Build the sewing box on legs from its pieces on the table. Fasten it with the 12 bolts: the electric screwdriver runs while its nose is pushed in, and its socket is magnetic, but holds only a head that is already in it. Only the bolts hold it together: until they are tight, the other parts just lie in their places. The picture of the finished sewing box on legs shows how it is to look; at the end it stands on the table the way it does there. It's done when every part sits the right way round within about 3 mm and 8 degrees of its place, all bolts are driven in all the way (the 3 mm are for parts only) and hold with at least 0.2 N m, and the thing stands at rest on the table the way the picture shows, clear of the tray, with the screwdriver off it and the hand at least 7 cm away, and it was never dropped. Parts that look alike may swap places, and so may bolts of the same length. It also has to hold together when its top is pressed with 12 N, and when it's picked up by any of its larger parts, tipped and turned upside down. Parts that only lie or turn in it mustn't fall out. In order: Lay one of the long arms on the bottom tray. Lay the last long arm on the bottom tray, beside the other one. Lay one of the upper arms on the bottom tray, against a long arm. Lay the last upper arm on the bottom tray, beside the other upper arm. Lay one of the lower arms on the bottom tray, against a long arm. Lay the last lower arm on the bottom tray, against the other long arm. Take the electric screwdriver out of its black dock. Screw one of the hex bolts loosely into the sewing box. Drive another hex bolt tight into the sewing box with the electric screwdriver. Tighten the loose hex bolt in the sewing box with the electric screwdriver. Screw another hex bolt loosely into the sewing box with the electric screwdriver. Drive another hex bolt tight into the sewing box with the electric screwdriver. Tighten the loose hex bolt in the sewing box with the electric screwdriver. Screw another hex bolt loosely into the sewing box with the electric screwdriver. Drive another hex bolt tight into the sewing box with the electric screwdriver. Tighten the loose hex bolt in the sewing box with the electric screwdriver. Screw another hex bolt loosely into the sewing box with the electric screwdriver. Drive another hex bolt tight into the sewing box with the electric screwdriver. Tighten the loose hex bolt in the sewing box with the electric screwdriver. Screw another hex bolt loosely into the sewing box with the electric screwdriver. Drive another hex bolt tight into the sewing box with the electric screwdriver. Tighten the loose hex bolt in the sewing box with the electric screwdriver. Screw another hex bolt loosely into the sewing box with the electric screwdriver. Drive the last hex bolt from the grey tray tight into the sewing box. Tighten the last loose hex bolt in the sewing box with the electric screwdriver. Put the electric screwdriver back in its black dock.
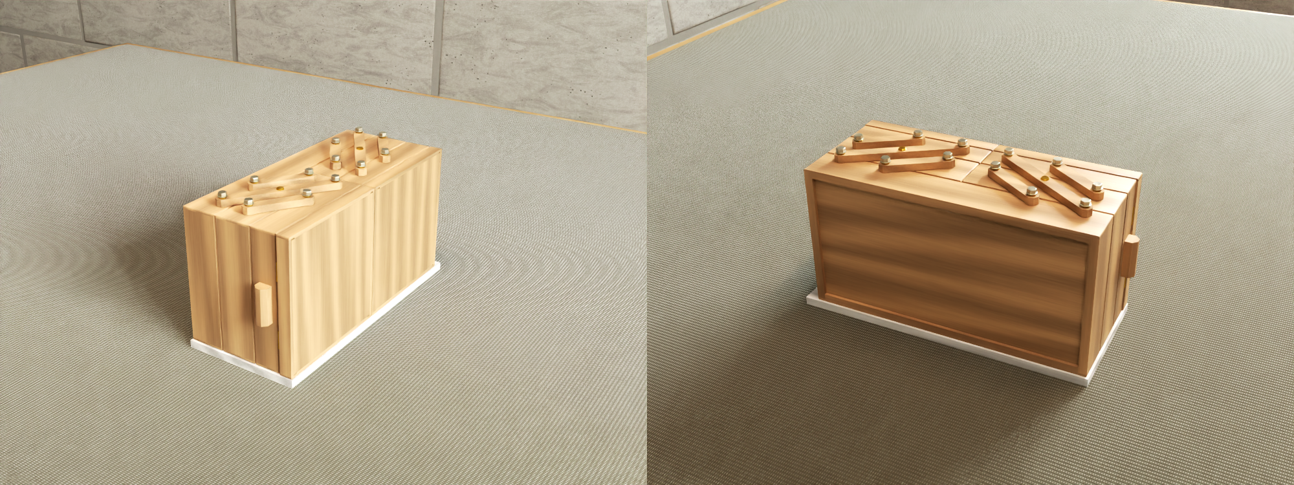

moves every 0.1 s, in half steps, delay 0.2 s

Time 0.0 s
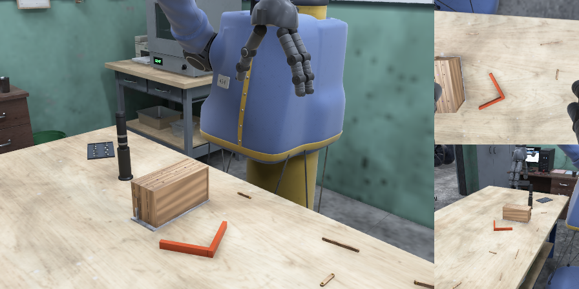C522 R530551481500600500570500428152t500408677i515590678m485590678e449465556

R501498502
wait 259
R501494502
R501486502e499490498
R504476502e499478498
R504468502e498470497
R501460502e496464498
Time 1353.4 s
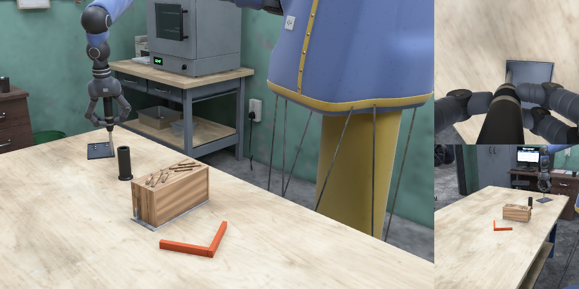C522 R404618599503600507404505474016t500476659i515518658m485511659e427493690

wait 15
Rm500498500
hold
hold
hold
hold
hold
hold
hold
hold
hold
hold
hold
hold
Rt500513494
hold
hold
hold
hold
hold
hold
hold
hold
hold
Rm500498501
hold
Ri500484491
hold
hold
hold
hold
hold
R504498498
R506498496e500500498
R508498494t500513493
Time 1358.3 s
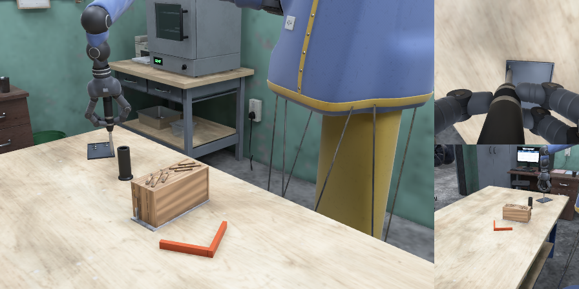C522 R404618599503600507404505474015t500476659i515518658m485511659e427493690

R508496494
R506492494
R504486498498500498500
R500484502494502498500
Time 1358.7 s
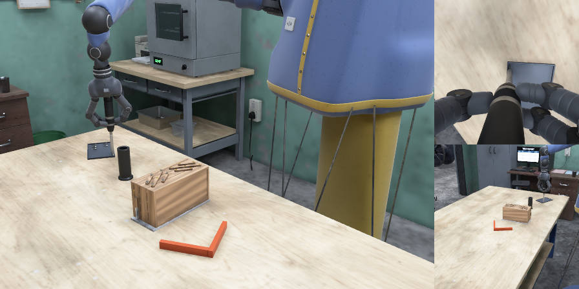C522 R405618598503600507404505474015t500476659i515518658m485511660e427492689

R496488512488506494500
R494492522482508490500
R488496528478510486500
R486500532474512482500e533528576
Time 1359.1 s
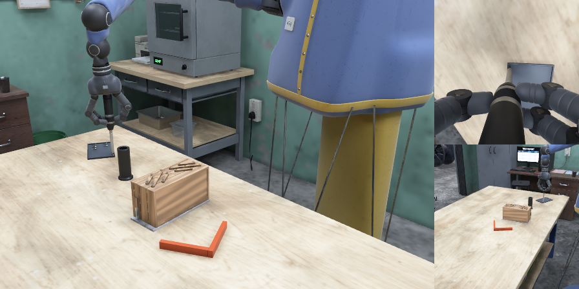C522 R405616600507600501403507476015t500476659i515518658m485511660e430494698

R486504532472514480500
R486504532472514480500
R486506532472512480500
R488510532472512480500
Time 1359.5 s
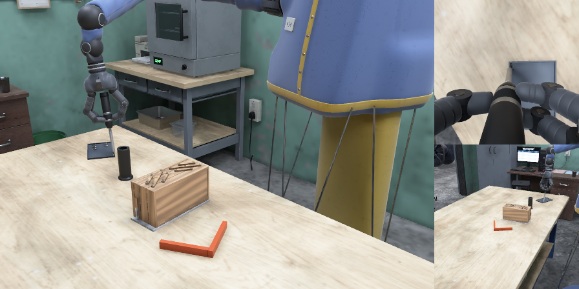C522 R401618607521595479403518483015t500476659i515518658m485511660e437500713

R488510532472514480500
R488514532474512478500m500498499
R488516530474512478500e514530522
R488516526474512478500
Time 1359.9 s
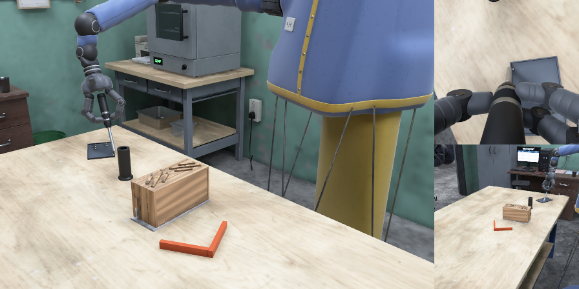C522 R399620613532587461405529487015t500476659i515518658m485511660e443508723

R490520524474510478500
R492524524476510476500t500512494
R490522524476510476500m500497499
R492522524476508476500
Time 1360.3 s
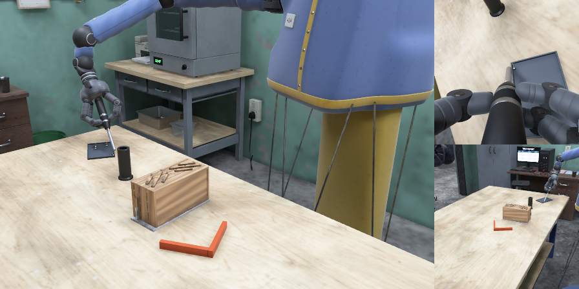C522 R396625618542571444411543487016t500476659i515518658m485511660e445515726

R494522522478508478500
R496520516480508480500
R500516512486504484500
R500510506490502490500
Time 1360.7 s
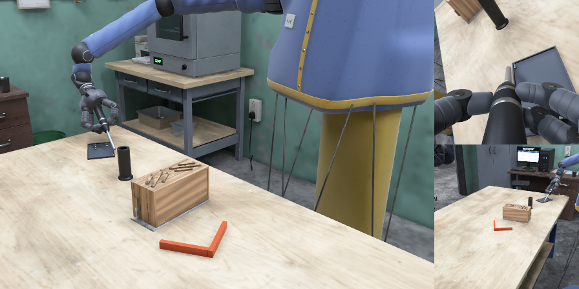C522 R394629623549552430419556484016t500476659i515518658m485511660e444523724

hold
hold
hold
hold
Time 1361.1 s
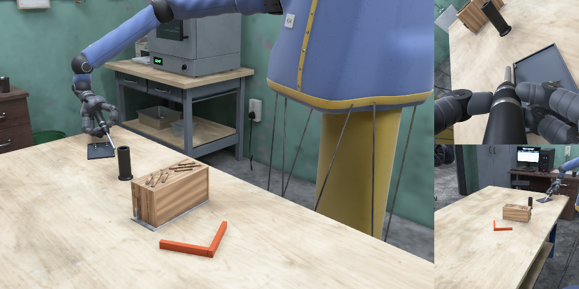C522 R393632624552544427423561482016t500476659i515518658m485511660e443526722

hold
hold
hold
hold
hold
hold
Rm500496498
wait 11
Rt500512495
hold
hold
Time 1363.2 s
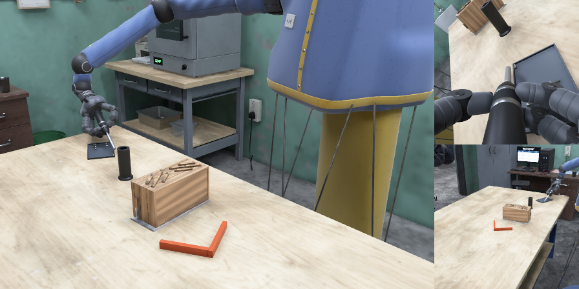C522 R393632624552544427422561482016t500476659i515518658m485511660e443526722

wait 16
Rm500495497
hold
hold
hold
hold
hold
hold
hold
hold
hold
hold
hold
hold
hold
hold
hold
Rt500511495
hold
hold
hold
hold
hold
hold
hold
hold
hold
hold
hold
hold
hold
hold
Ri500485491
hold
hold
hold
hold
hold
hold
hold
Rm500495496
hold
hold
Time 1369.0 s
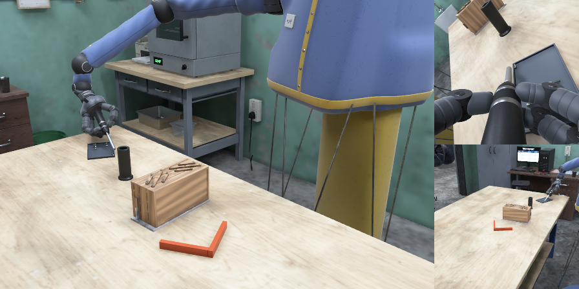C522 R393632624552544427422561482016t500476659i515518658m485511660e443526722

hold
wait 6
R500498498
R492502494502502502500
R486506492
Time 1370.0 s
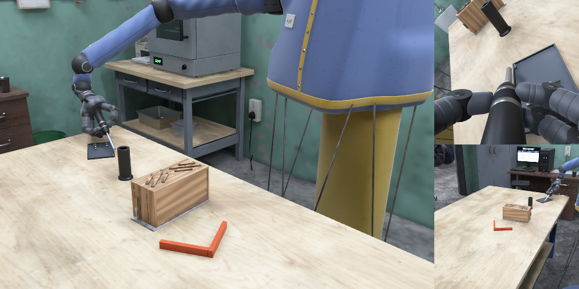C522 R393632624552544427422560482016t500476659i515518658m485511660e443526722

R488506492502500502500
R494506492
R498506496
R504506498
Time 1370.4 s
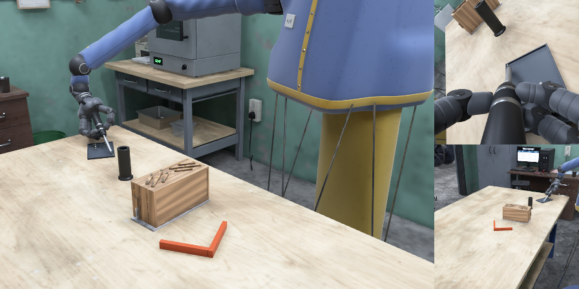C522 R390634622551545427422560483016t500476659i515518658m485511660e441527719

R510502498m500494497
R514500498
R516498498
R514498498
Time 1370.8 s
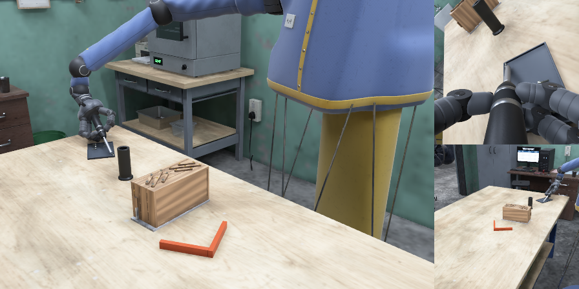C522 R391636622551545427422560483015t500477658i515518658m485511660e442528719

Rm500494496
Ri500485492
hold
hold
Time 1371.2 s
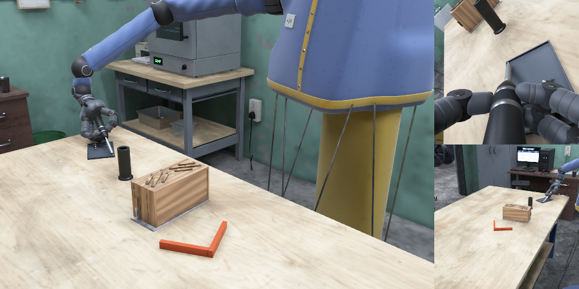C522 R393636622551545427422560483016t500476659i515518658m485511660e443529720

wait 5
Rt500511496
hold
hold
R504496498
Rm500493495
R504496496
Ri500485493
R502496500
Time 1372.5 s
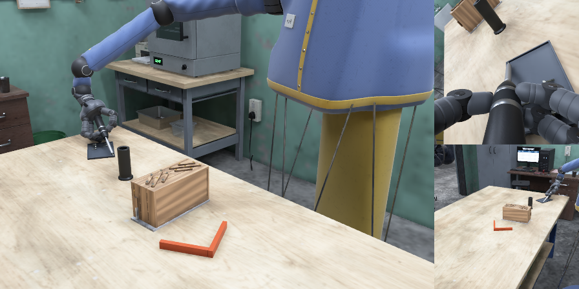C522 R393636622551545427422560483015t500476659i515518658m485511660e443529720

hold
hold
hold
hold
hold
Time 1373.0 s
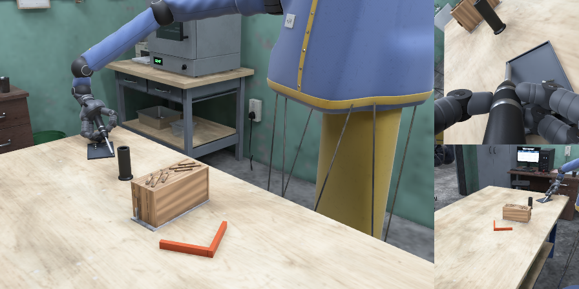C522 R393636622551545427422560483016t500476659i515518658m485511660e443529720

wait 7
R504496498496494512500m500493494
R504496496490488524500
R504496496486486530500
R504498496486484530500
R504498498486484528500
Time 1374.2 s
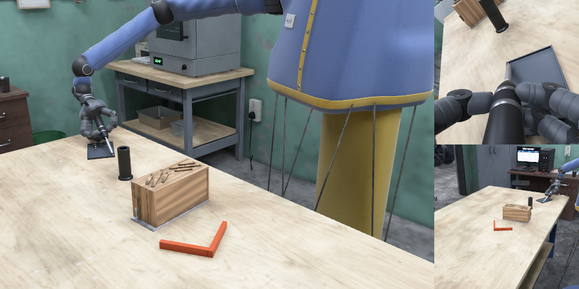C522 R393636621549547427415544471016t500476659i515518658m485511660e443527722

R502496498486486528500i500486494
R504496498486486530500
R504496498486484530500
R504498498484484528500
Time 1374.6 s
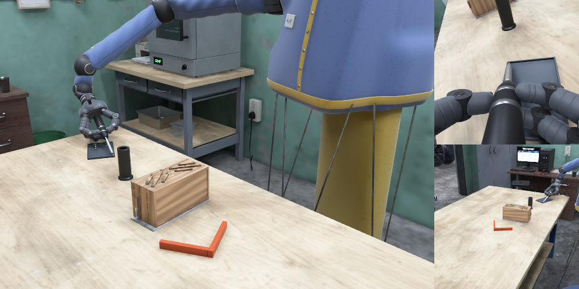C522 R393636621547549427412521458016t500476659i515518658m485511660e444526723

R504498498484486528500
R504496498486486528500
R504496496486486528500
R502496496486486530500
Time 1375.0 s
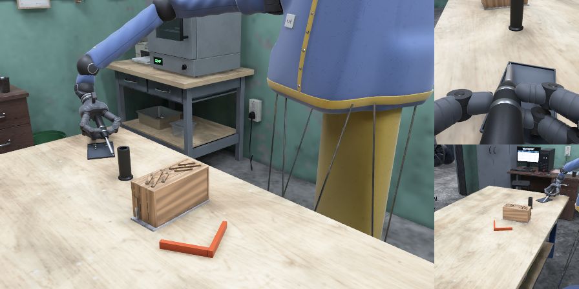C522 R393636621545549426415497447016t500476659i515518658m485511660e445524725

R502496498486486530500
R502496498484484528500
R504496498484484528500
R504496498486486528500
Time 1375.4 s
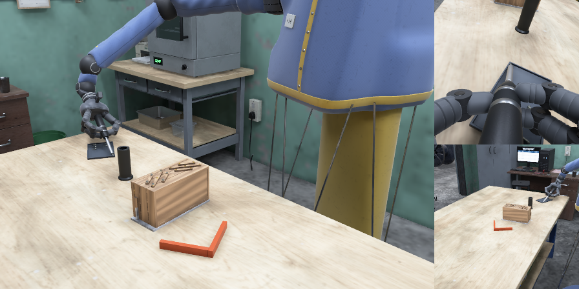C522 R392636621544549425424476440016t500476659i515518657m485511660e446523726

R504496500486486528500
R502496498484486528500t500512495
R502496498484486528500
R502496498486486528500
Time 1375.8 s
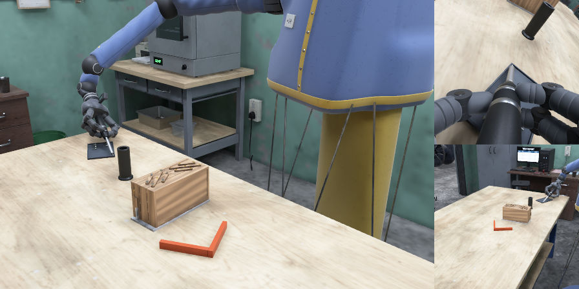C522 R393636621541549423440451437016t500476659i515518657m485511660e447522728

R502494496486486530500
R502494496486486530500
R504496498484486528500
R504498500484486528500i500487495
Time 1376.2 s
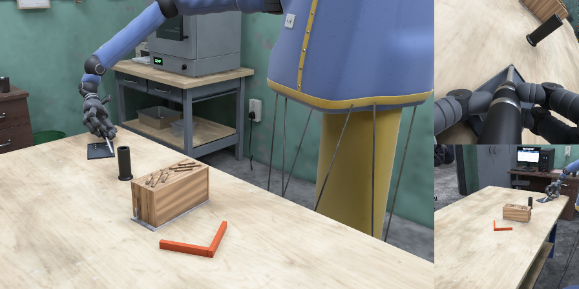C522 R392635621540548422457435438016t500476659i515518657m485511660e448521729

R502498498486486526500
R502496498492492518500
hold
hold
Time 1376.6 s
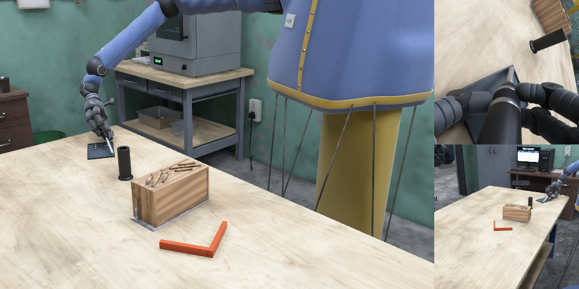C522 R392636621538547421476422442016t500476659i515518658m485511659e448521730

R504496498500500500500
hold
Re526612508
Rt500512494
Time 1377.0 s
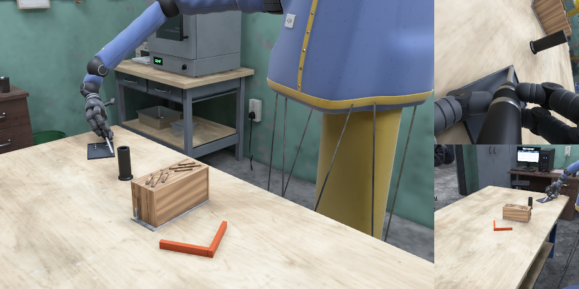C522 R393636621539547421476422442016t500476659i515518658m485511659e448521730

hold
Rt500512495
hold
hold
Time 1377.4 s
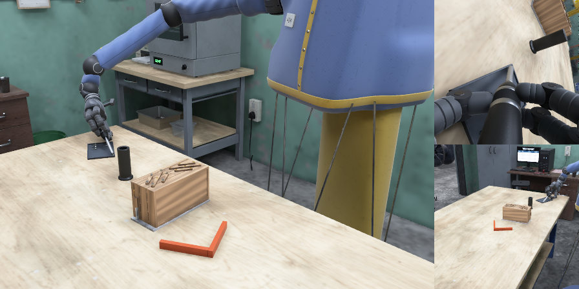C522 R392636621539547421476422442016t500476659i515518657m485511659e452534732

Rt500512494
R502496498
R500494500
R496490502
R492484504
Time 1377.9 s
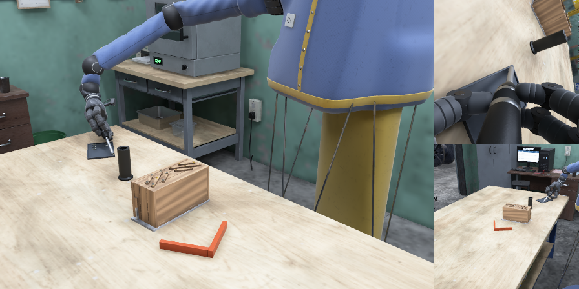C522 R392636621539547421476422442016t500476659i515518658m485511659e452535732

R492478502502500500500
R492472496504498502500
R492474492
hold
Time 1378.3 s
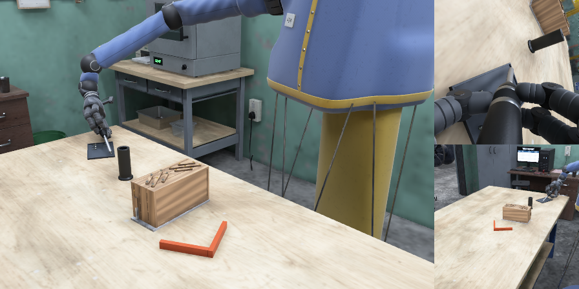C522 R390633621539548421476423441016t500476659i515518658m485511659e452533731

R502494498502500500500
R502496500
hold
hold
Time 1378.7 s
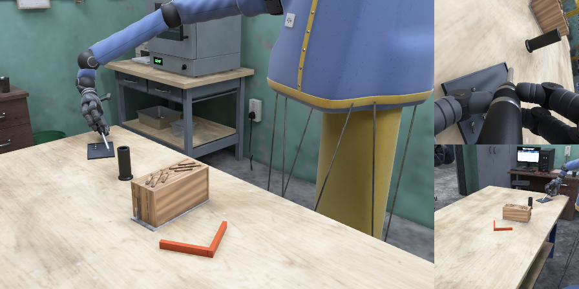C522 R389631621539549422476423440016t500476659i515518658m485511659e451532731

hold
hold
hold
hold
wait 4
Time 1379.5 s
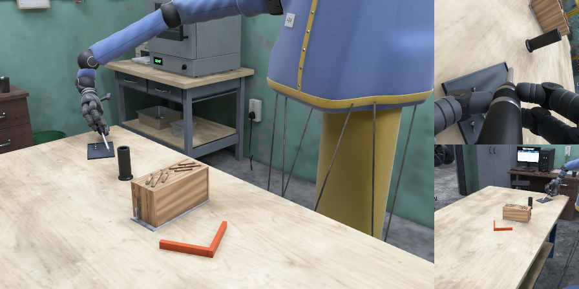C522 R389631621539549422476423440016t500476659i515518658m485511659e451532731

hold
Ri500488495
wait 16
Rt500513493
hold
hold
hold
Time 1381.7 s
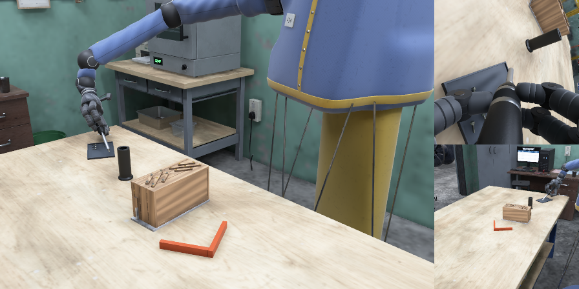C522 R389631621539549422476423440016t500476659i515518658m485511659e451532731

hold
hold
hold
hold
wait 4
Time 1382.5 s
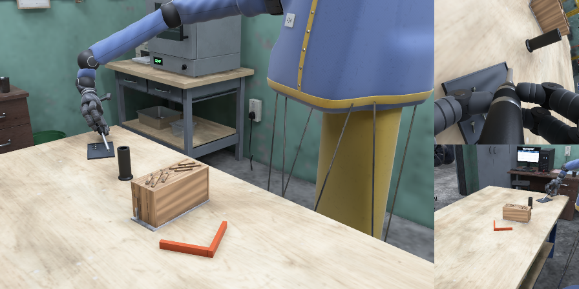C522 R389631621539549422476423440016t500476659i515518658m485511659e451532731

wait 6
Ri500488496m500493496
hold
hold
Ri500487495
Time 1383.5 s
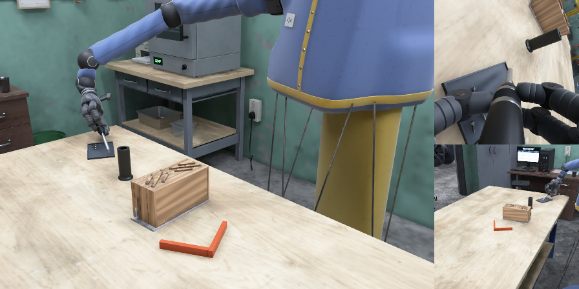C522 R389631621539549422476423440016t500476659i515518659m485511659e451532731

hold
hold
hold
hold
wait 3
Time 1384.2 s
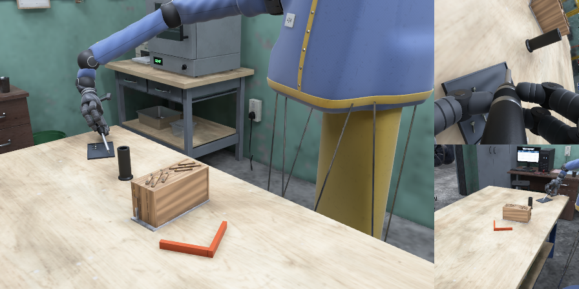C522 R389631621539549422476423440016t500476659i515518659m485511659e451532731

hold
Rt500512494
Ri500487494
hold
hold
Rm500494496
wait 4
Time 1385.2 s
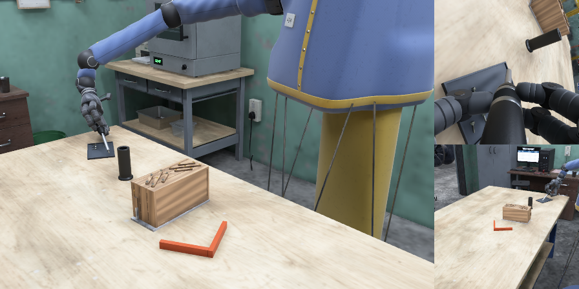C522 R389631621539549422476423440016t500476659i515518659m485511659e451532731

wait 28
Ri500486493
hold
hold
hold
hold
hold
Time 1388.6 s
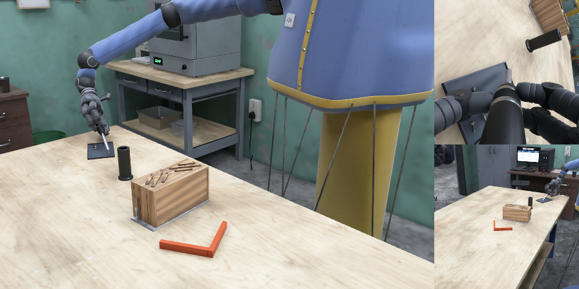C522 R389631621539549422476423440016t500476659i515518658m485511659e451532731

hold
hold
hold
hold
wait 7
